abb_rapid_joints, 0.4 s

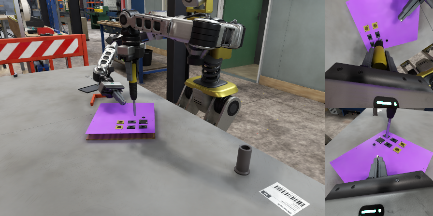R joints 68 44 -97 88 -31 47 -112, 421 -46 75, -16 88 -44, 93 28 23, 2. L joints 97 29 -87 100 -82 96 11, 429 86 226, 0 0 -100, -87 -50 0, 30. Torso joints 375. Base. Camera 836 921 485, -50 -77 -39, -84 55 0
T_ROB_R: MoveAbsJ [68.5,43.7,-97.3,87.6,-31.3,47.3,-112.2], vmax, fine, tool0;
T_ROB_R: g_MoveTo 1.9;
T_ROB_L: MoveAbsJ [97.3,29.4,-86.6,99.8,-82.4,95.7,11.0], vmax, fine, tool0;
T_ROB_L: g_MoveTo 30.2;
Set_torso [374.8];
Set_base [0.0,0.0,0.0];

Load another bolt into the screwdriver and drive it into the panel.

T_ROB_R: MoveAbsJ [65.0,39.5,-94.5,85.0,-28.2,46.9,-112.8], vmax, fine, tool0;
T_ROB_R: g_MoveTo 0.1;
T_ROB_L: MoveAbsJ [97.4,29.4,-86.5,99.8,-82.3,95.8,11.1], vmax, fine, tool0;
T_ROB_L: g_MoveTo 20.5;
Set_base [-0.2,0.0,0.0];
